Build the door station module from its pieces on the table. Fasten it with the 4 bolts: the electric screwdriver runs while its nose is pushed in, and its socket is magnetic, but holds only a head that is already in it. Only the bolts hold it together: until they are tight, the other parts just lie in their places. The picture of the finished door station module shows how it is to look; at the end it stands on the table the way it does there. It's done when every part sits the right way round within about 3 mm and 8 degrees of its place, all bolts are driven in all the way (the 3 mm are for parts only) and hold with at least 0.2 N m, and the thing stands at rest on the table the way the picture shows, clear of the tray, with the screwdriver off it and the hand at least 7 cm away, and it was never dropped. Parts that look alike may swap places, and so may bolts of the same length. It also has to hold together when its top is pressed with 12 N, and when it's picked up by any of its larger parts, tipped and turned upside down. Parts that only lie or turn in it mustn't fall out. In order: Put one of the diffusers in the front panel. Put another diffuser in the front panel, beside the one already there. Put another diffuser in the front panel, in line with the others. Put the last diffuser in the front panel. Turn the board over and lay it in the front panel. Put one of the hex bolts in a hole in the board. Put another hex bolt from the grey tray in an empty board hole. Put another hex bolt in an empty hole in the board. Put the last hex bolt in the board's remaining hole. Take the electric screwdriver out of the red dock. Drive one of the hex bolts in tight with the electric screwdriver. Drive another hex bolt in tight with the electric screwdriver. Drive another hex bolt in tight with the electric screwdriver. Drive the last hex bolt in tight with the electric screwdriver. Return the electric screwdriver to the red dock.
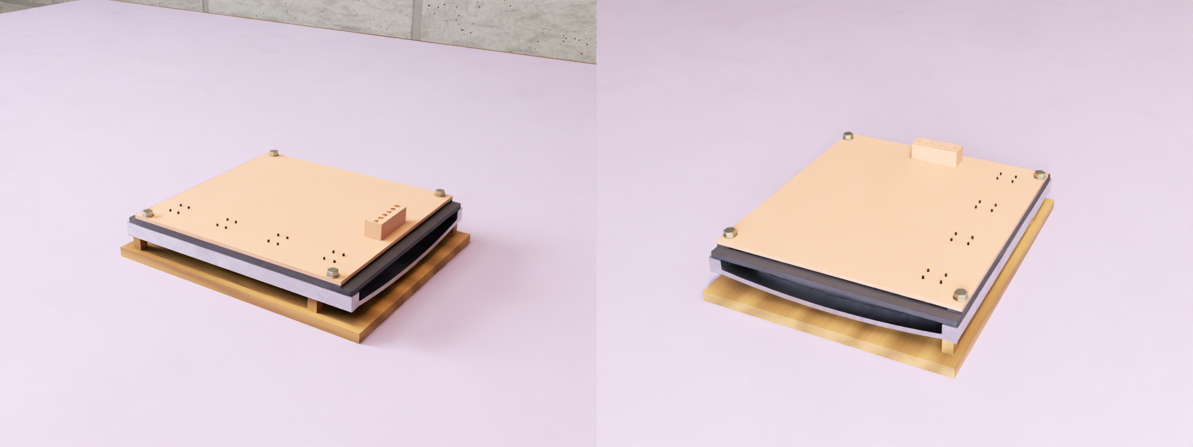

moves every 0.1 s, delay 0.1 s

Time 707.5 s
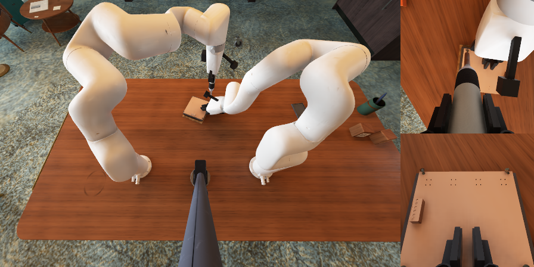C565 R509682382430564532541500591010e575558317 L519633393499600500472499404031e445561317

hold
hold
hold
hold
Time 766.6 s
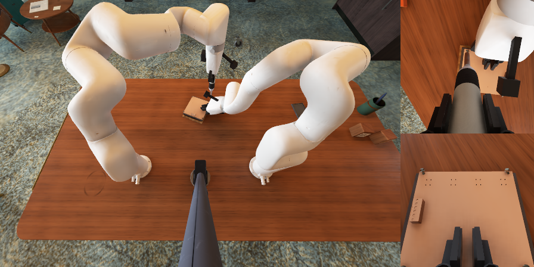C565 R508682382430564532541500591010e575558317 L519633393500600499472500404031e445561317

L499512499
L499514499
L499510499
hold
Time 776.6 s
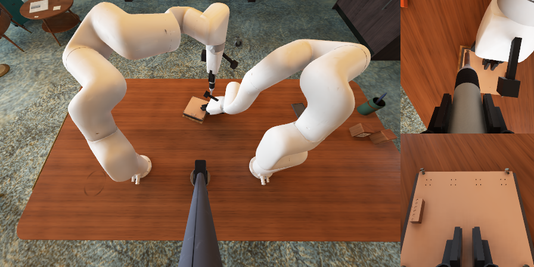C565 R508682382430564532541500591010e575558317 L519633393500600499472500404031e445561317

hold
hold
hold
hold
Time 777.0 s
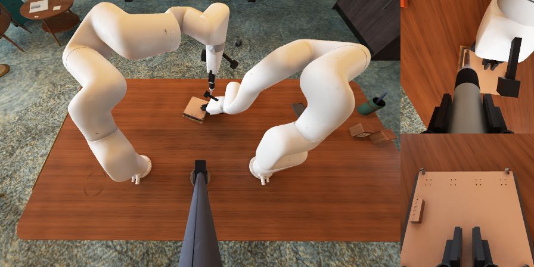C565 R508682382430564532541500591010e575558317 L519633393500600499472500404031e445561317

hold
hold
hold
hold
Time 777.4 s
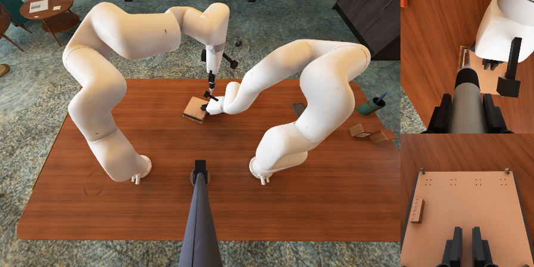C565 R508682382430564532541500591010e575558317 L519633394500600499472500404031e445561317

hold
hold
hold
hold
hold
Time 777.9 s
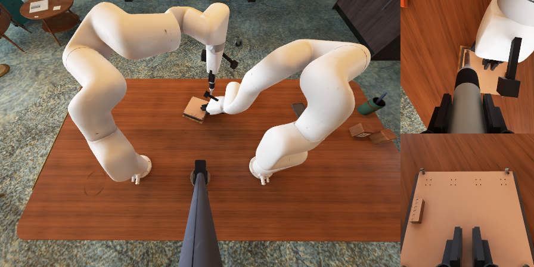C565 R508682382430564532541500591010e575558317 L519633394500600499472500404031e445561317

hold
hold
hold
hold
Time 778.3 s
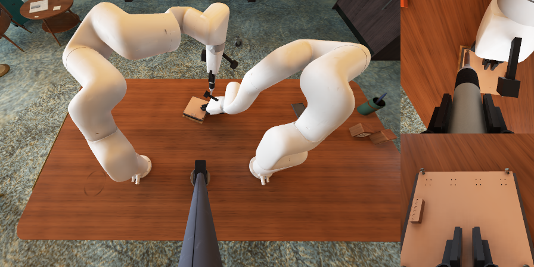C565 R508682382430564532541500591010e575558317 L519633394500600499472500404031e445561317

hold
hold
hold
hold
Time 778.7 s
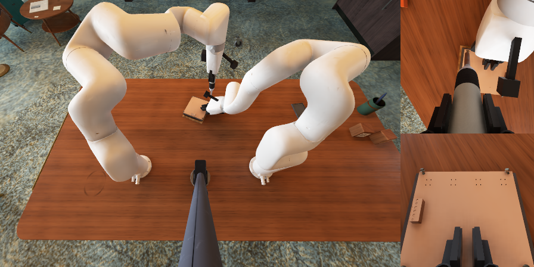C565 R508682382430564532541500591010e575558317 L519633393500600499472500404031e445561317

hold
hold
hold
hold
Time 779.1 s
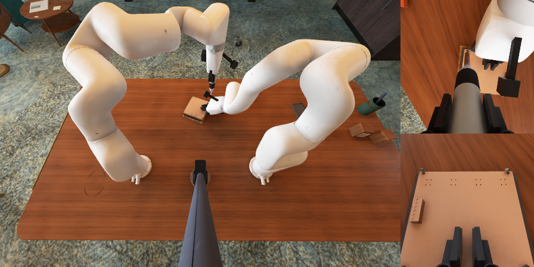C565 R508682382430564532541500591010e575558317 L519633393500600499472500404031e445561317

hold
hold
hold
hold
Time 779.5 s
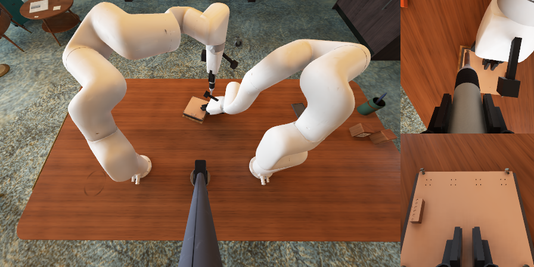C565 R508682382430564532541500591010e575558317 L519633394500600499472500404031e445561317

hold
hold
hold
hold
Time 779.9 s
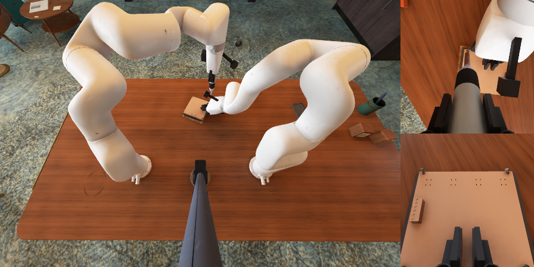C565 R508682382430564532541500591010e575558317 L519633393500600499472500404031e445561317

hold
hold
hold
hold
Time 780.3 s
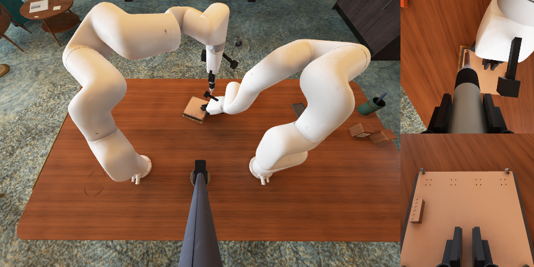C565 R508682382430564532541500591010e575558317 L519633393500600499472500404031e445561317

hold
hold
hold
hold
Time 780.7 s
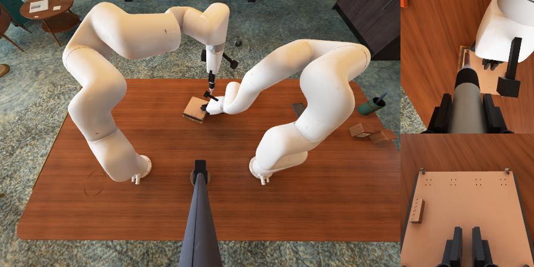C565 R508682382430564532541500591010e575558317 L519633393500600499472500404031e445561317

hold
hold
hold
hold
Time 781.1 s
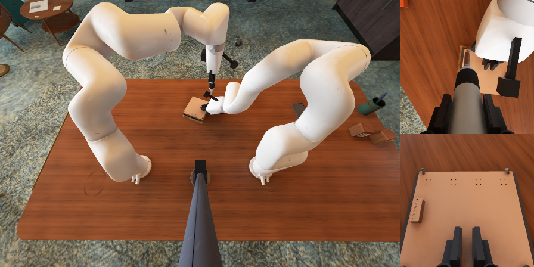C565 R508682382430564532541500591010e575558317 L519633394500600499472500404031e445561317

hold
hold
hold
hold
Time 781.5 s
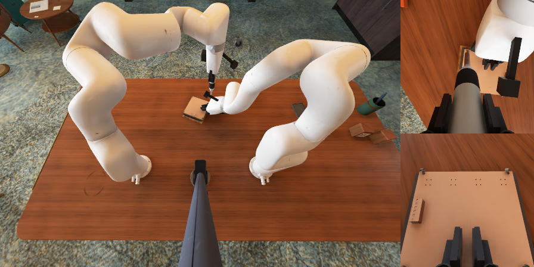C565 R508682382430564532541500591010e575558317 L519633394500600499472500404031e445561317

hold
hold
hold
hold
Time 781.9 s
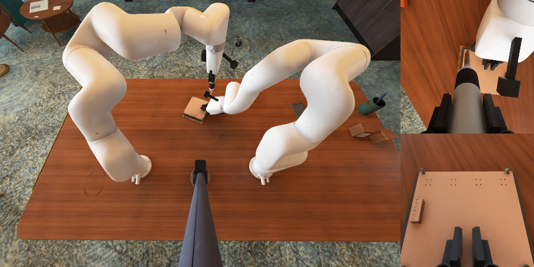C565 R508682382430564532541500591010e575558317 L519633394500600499472500404031e445561317

hold
hold
hold
hold
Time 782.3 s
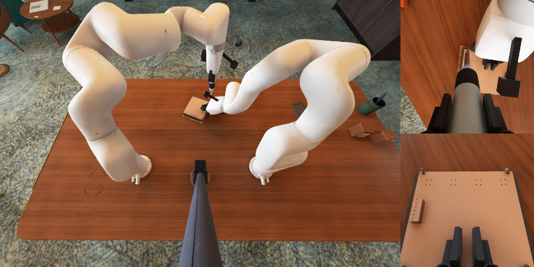C565 R508682382430564532541500591010e575558317 L519633393500600499472500404031e445561317

hold
hold
hold
hold
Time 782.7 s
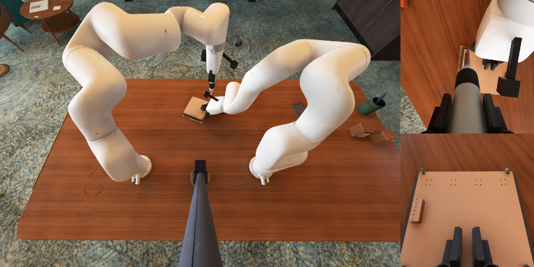C565 R508682382430564532541500591010e575558317 L519633393500600499472500404031e445561317

hold
hold
hold
hold
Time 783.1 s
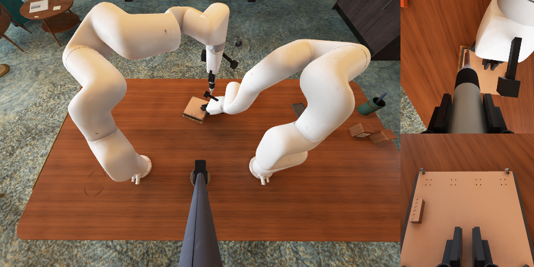C565 R508682382430564532541500591010e575558317 L519633393500600499472500404031e445561317

hold
hold
hold
hold
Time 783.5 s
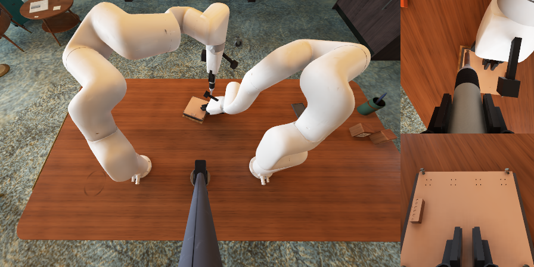C565 R508682382430564532541500591010e575558317 L519633394500600499472500404031e445561317

hold
hold
hold
hold
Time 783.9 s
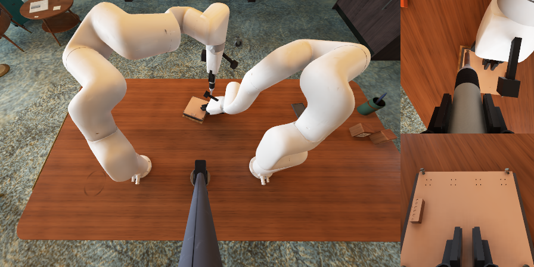C565 R508682382430564532541500591010e575558317 L519633393500600499472500404031e445561317

hold
hold
hold
hold
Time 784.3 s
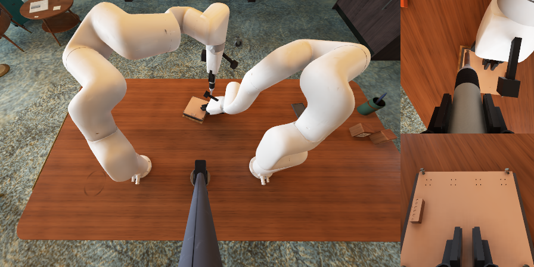C565 R508682382430564532541500591010e575558317 L519633393500600499472500404031e445561317

hold
hold
hold
hold
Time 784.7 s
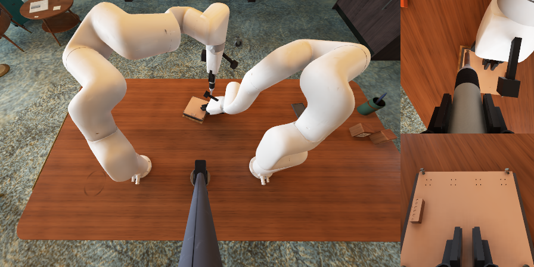C565 R508682382430564532541500591010e575558317 L519633393500600499472500404031e445561317

hold
hold
hold
hold
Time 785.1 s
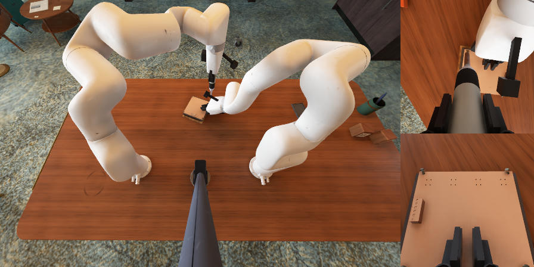C565 R508682382430564532541500591010e575558317 L519633393500600499472500404031e445561317

hold
hold
hold
hold
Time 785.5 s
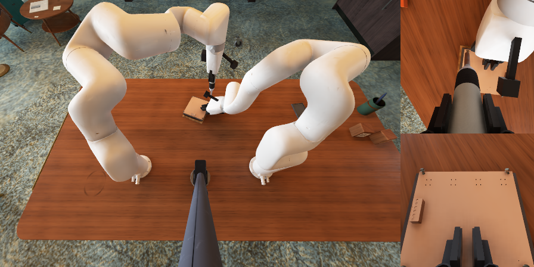C565 R508682382430564532541500591010e575558317 L519633394500600499472500404031e445561317

hold
hold
hold
hold
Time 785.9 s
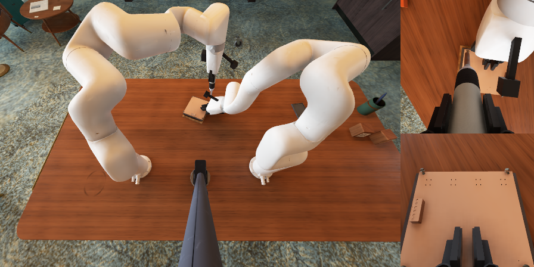C565 R508682382430564532541500591010e575558317 L519633394500600499472500404031e445561317

hold
hold
hold
hold
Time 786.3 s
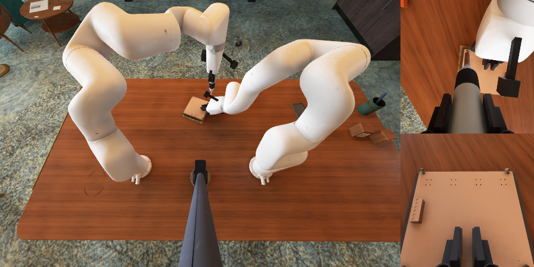C565 R508682382430564532541500591010e575558317 L519633393500600499472500404031e445561317

hold
hold
hold
hold
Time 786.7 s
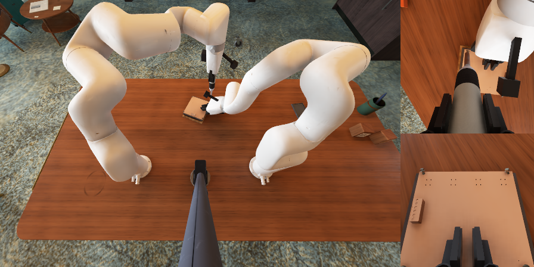C565 R508682382430564532541500591010e575558317 L519633393500600499472500404031e445561317

hold
hold
hold
hold
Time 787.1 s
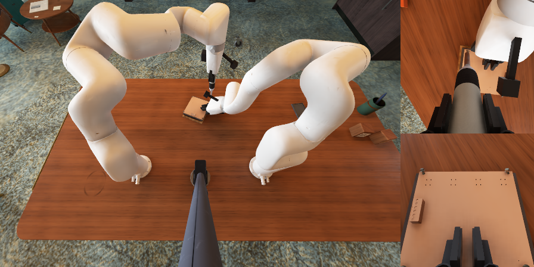C565 R508682382430564532541500591010e575558317 L519633393500600499472500404031e445561317

L499504500
L499510499
L499514499
L499513499
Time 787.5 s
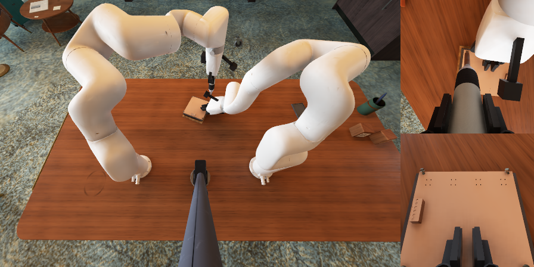C565 R508682382430564532541500591010e575558317 L519636393500600499472499404031e445561317

L499508499
hold
hold
hold
